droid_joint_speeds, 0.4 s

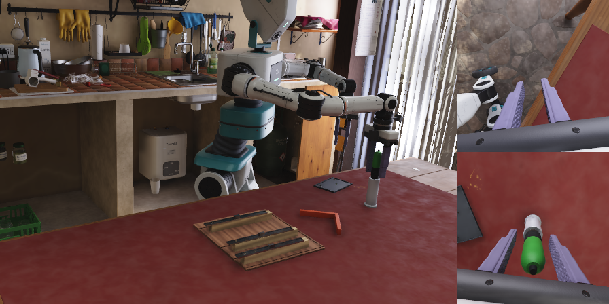R joints 82 21 -81 65 -99 92 0, 577 -146 134, 0 0 -100, 68 -74 0, 60. L joints 81 62 -89 114 -97 85 140, 410 279 113, 0 0 -100, 100 -4 0, 32. Torso joints 363. Base. Camera 569 -1942 702, -28 91 -29, 95 31 5

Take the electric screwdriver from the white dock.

[0.00, 0.00, 0.00, 0.00, 0.00, 0.00, 0.00, 0.84, 0.00, 0.00, 0.00, 0.00, 0.00, 0.00, 0.00, 0.75, 0.000, 0.000, 0.000, 0.000]
